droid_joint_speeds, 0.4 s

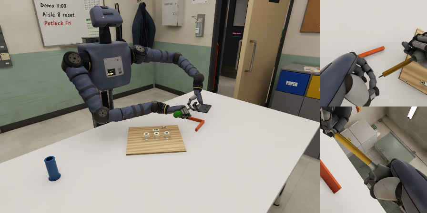R joints 39 -2 -76 79 -45 -48 67, 572 195 89, 75 17 -64, 50 50 71, 0, tips 36 65 102, 20 35 73, 6 33 73, -9 29 69, -21 28 68. L joints 53 75 -71 97 106 -49 34, 479 317 90, -30 -65 -69, -89 -6 45, 0, tips 18 -42 105, 19 -53 107, 7 -44 66, -10 -41 60, -21 -40 54. Torso joints 667. Camera 1186 -616 624, -66 63 -41, 69 73 0

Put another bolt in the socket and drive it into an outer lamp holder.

[0.03, 0.07, -0.01, 0.10, 0.04, -0.02, -0.10, 1.00, 0.000, 0.000, 0.000, 0.000, 0.000, -0.002, 0.000, 0.000, 0.000, 0.000, 0.000, 0.000, 0.000, 0.000, 0.000, 0.00, 0.00, 0.00, 0.00, 0.00, 0.00, 0.00, 1.00, 0.000, 0.000, 0.000, 0.000, 0.000, 0.000, 0.000, 0.000, 0.000, 0.000, 0.000, 0.000, 0.000, 0.000, 0.000, 0.000]
